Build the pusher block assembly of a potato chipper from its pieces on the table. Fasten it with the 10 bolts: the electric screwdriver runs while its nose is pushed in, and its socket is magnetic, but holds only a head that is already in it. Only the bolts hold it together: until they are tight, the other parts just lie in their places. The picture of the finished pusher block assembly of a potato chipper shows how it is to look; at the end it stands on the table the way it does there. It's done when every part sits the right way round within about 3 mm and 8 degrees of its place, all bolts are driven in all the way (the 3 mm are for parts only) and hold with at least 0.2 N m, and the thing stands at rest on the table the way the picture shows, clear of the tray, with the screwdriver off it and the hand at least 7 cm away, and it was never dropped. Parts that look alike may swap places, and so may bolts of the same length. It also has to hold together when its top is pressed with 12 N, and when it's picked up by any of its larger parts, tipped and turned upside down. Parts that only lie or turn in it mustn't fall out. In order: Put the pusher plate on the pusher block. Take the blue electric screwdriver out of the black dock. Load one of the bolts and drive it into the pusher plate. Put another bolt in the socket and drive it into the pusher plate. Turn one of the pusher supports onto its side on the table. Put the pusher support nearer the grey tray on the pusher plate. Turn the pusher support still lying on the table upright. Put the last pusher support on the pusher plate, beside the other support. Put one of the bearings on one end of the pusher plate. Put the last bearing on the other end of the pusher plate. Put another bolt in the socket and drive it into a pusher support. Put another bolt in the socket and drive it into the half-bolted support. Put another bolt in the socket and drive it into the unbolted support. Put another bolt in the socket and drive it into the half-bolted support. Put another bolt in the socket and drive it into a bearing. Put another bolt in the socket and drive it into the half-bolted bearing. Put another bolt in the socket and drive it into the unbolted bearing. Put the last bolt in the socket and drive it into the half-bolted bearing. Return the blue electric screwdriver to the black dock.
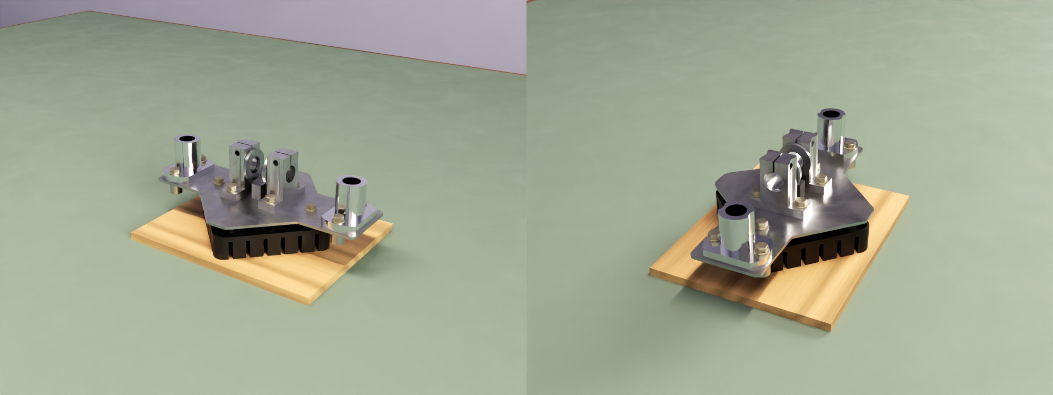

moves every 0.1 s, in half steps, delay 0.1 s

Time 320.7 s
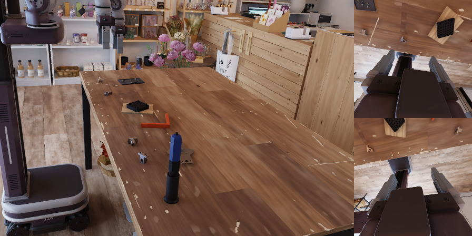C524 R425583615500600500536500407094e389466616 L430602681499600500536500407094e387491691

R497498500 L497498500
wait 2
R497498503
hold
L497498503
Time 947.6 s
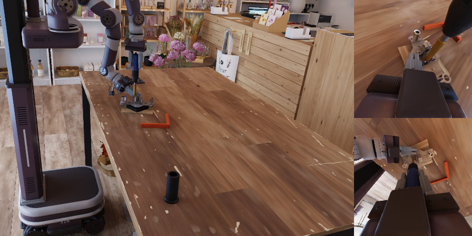C524 R457614651500600502599500484034e432493637 L462656658579547460454500411003e422561680

R500506500
R500506500
R499504501
R499502501
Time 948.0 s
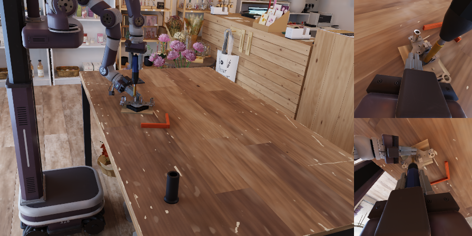C524 R457616651499600502599501484034e433494637 L462656658579547460454500411003e422561680

R499500501500500497500
R500502500
R500502500
R499504501
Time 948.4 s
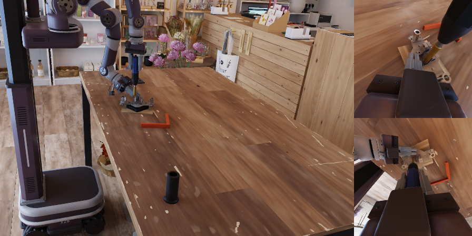C524 R457617651500600502599501484034e434495637 L462656658579547460454500411003e422561680

R499506501
R500504503
hold
hold
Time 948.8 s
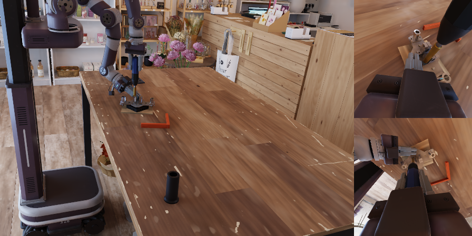C524 R457617651500600502599501484034e434495638 L462656658579547460454500411003e422561680

hold
hold
R500504500
R500506500
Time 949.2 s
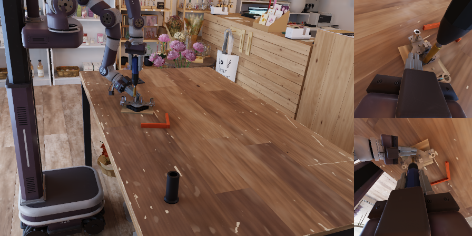C524 R457617651500600502599501484034e434496638 L462656658579547460454500411003e422561680

R500508500
R500508500
R499508501
hold
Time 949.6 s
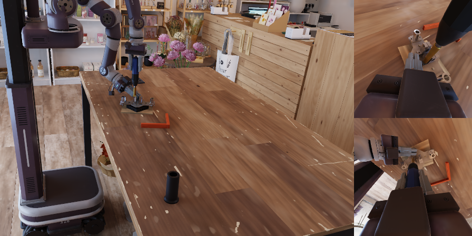C524 R457618651500600502599501485033e434496638 L462656658579547460454500411003e422561680

hold
R500508497
R499508499
hold
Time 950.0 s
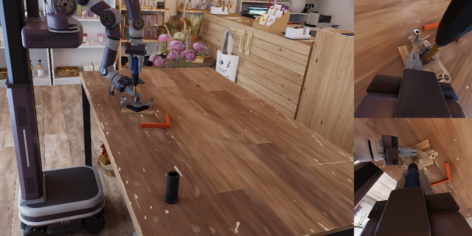C524 R457618651500600502599501484034e434496638 L462656658579547460454500411003e422561680

hold
R500508497
hold
hold
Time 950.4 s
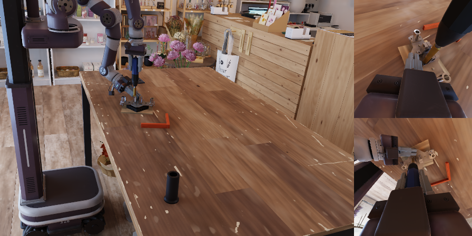C524 R457618651500600503599501484034e434496638 L462656658579547460454500411003e422561680

hold
R499508499
R500508500
hold
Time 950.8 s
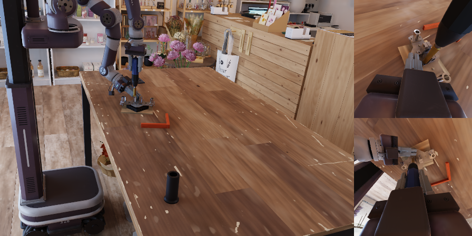C524 R457619651500600502599501484034e435496638 L462656658579547460454500411003e422561680

hold
R497508500
hold
hold
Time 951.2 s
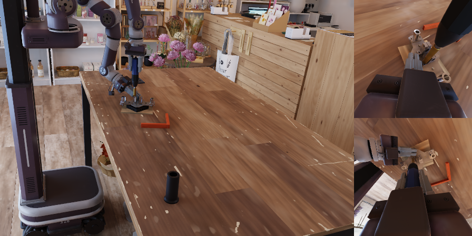C524 R457619651500600502599500484034e434496638 L462656658579547460454500411003e422561680

R500506500
hold
hold
R500506500
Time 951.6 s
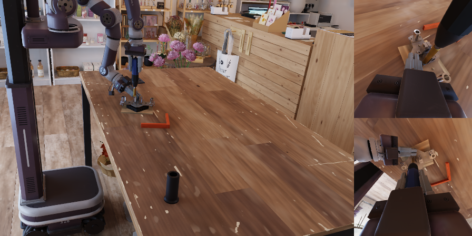C524 R457619651500600502599500484034e435497638 L462656658579547460454500411003e422561680

R500506500499500499490
R500506500499500499490
R499508499501500499490
R500508497
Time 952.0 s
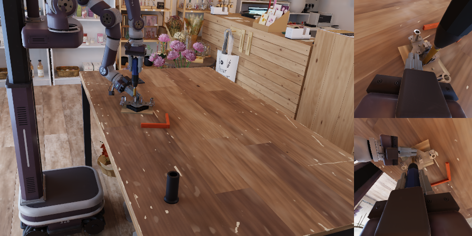C524 R457619651500600502599500485034e435497638 L462656658579547460454500411003e422561680

R501508499
R501508501499500499500
hold
R500508500
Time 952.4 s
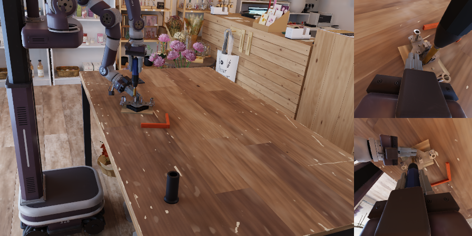C524 R457619651499600502599501484034e435497638 L462656658579547460454500411003e422561680

hold
hold
hold
hold
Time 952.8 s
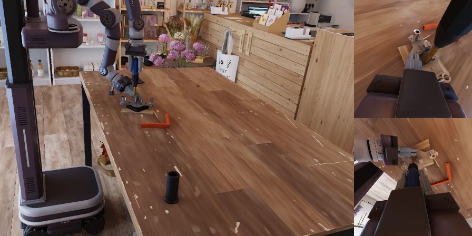C524 R457619651499600502599501485034e435497638 L462656658579547460454500411003e422561680

hold
hold
hold
R500506500
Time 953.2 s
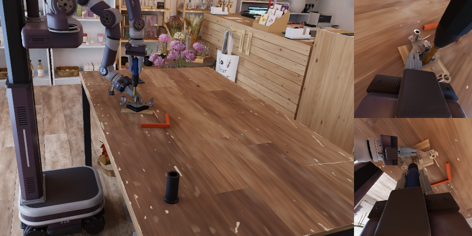C524 R457619651499600502599501485034e435497638 L462656658579547460454500411003e422561680

R500502497
R499494499
R499488499
R499486499
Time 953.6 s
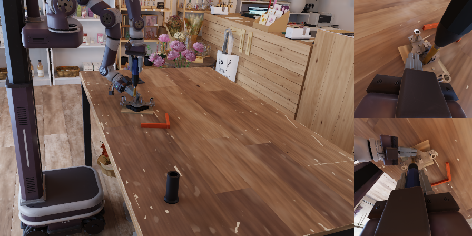C524 R457618651500600502599501485034e434496638 L462656658579547460454500411003e422561680

R497482500
R497482500
hold
hold
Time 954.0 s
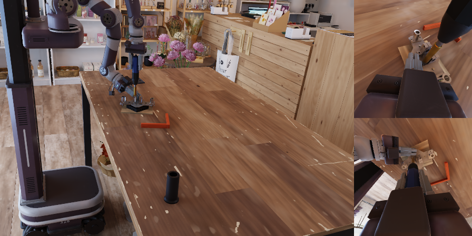C524 R457616651500600503599500485034e433494637 L462656658579547460454500411003e422561680

hold
hold
hold
hold
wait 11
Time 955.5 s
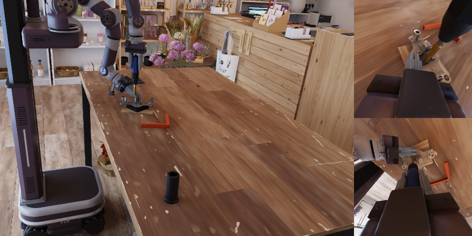C524 R457616651500600503599500484034e433494637 L462656658579547460454500411003e422561680

hold
hold
hold
hold
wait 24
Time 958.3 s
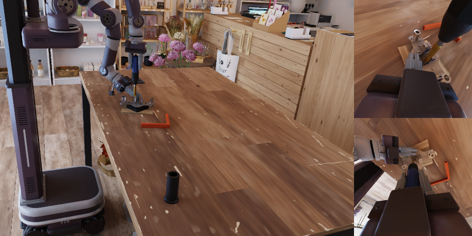C524 R457616651500600503599500485034e433494637 L462656658579547460454500411003e422561680

hold
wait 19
R499494501 L496500501
R499488501 L492490503
R499480501 L489476506499498501506
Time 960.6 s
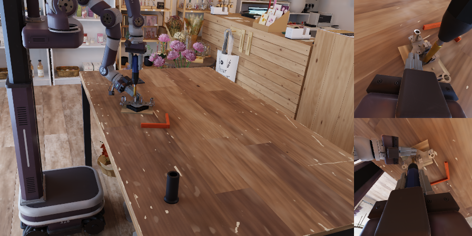C524 R457615651500600502599500484034e433494637 L461656658578548460454500411003e422560679

R499466504 L489466514497494503500
R500452508 L484466530494488508500
R507446518 L481472561486474517500
R517446528 L480480588477460525500
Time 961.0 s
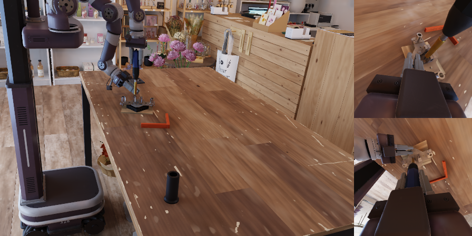C524 R458607653500600502599500485034e429488636 L458649665579551466464493407009e423552682

R527450544 L479490609472448531500
R535456555 L479496620469442531500
R541458558 L480500624469438531500
R542460559 L480500622470436530500
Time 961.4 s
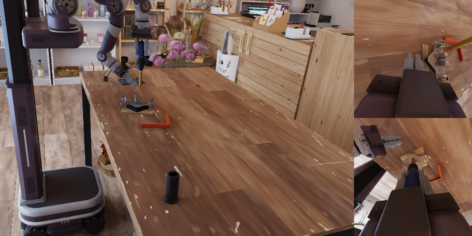C524 R465598664500600502599500484034e428486639 L454648689576563484507468405009e426545698

R541462561 L477500619470434527500
R538462561 L474500619470432524500
R532464552 L474500616472430523500
R525470540 L476500612473430521500
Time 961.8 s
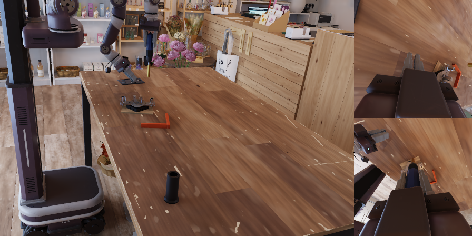C524 R474590676500600501599500484034e430488644 L449648714566575504555455430009e425538714

R518476527 L474502610472430520500
R513482516 L473502612473428518500
R507488510 L473500612473428515500
R504490507 L474496610475428514500
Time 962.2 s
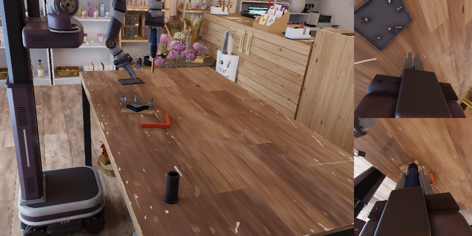C524 R477587680500600502599500484034e431489646 L444649737550585517585454476009e421531729

R501492504 L474498607475430514500
R500494500 L477500596477436511500
R499494499 L486502574484450507500
L490504547487468510500
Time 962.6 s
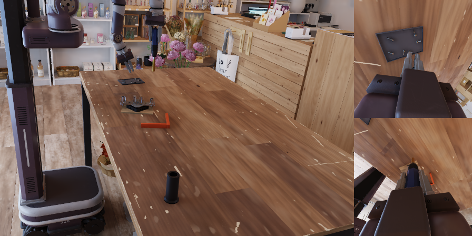C524 R478586681501600502599500484034e431490646 L440649756535591521589460524009e415527741

L491510520482484524500
L492516500474494540500
L489516491470498547500
L489514491472500542500
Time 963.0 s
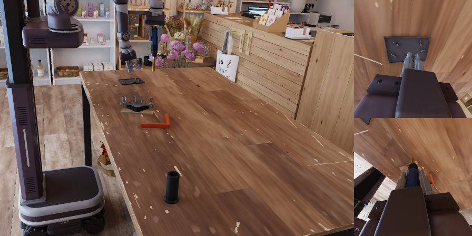C524 R478586681501600502599500484034e431489646 L438653758510599507593488535009e415529743

L492510491474500523500
L494510492477500503500
L499508490469500489500
L501506490460498483500
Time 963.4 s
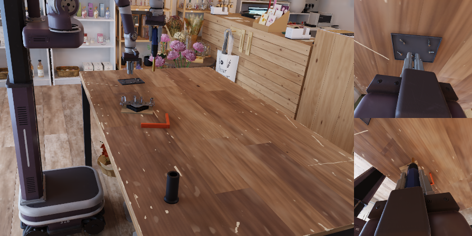C524 R478586681501600502599500484034e431489646 L437655756503599486593502536009e413534748

L504508490460498483500
L503510492469498486500
L500512494483500491500
L497510497493500496500
